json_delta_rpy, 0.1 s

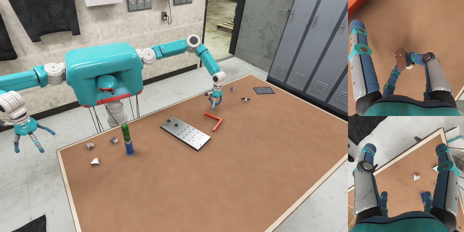R 421 -400 254, 0 0 -100, -33 94 0, 126, tips 0 -73 123, 72 0 123, 0 72 123, -72 0 123. L 315 668 40, 0 0 -100, -70 -71 0, 16, tips 0 14 124, 87 0 116, 0 -15 123, -85 0 118. Base. Camera 1217 -114 895, -68 34 -65, 45 90 0

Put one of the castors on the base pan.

{"left": {"position": {"x": 10.7, "y": -13.2, "z": 0.5}, "rotation": {"roll": 0.0, "pitch": 0.0, "yaw": -4.1}, "grip": 0.01}}
